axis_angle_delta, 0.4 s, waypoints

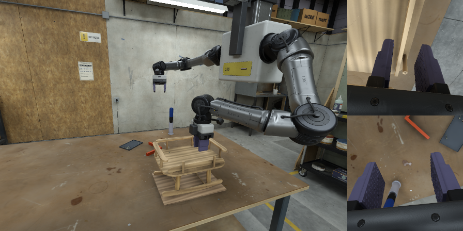R 400 -375 400, 11 40 -91, 96 -26 0, 60. L 410 198 233, -1 0 -100, 4 100 0, 30. Base. Camera 758 720 519, -38 -89 -25, -92 39 3

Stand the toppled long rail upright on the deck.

left position: 0.2 0.1 -0.9; rotation: -0.15 0.12 -0.98 0.1
base: 0.0 0.0 0.0
